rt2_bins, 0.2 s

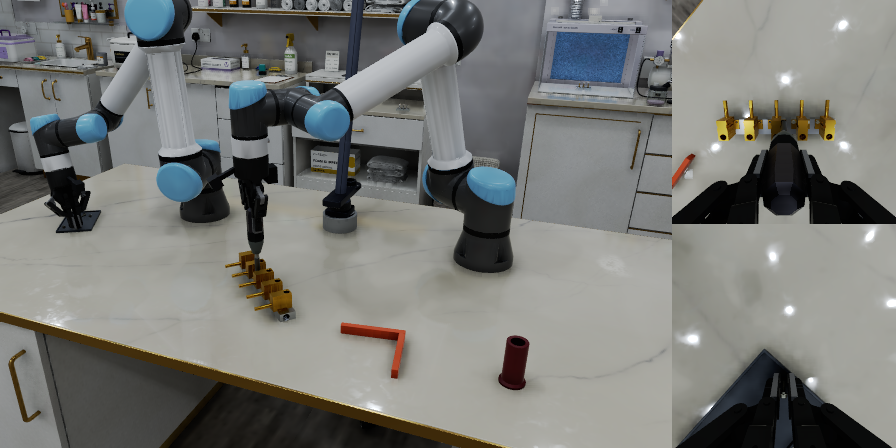R 304 -693 31, 7 23 -97, 96 -29 0, 8. L 417 -46 179, 0 0 -100, -68 -73 0, 34. Camera 1453 545 674, -86 -33 -39, -36 93 1

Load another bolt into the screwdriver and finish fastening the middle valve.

0 128 129 126 128 128 128 228 128 128 127 128 128 128 255
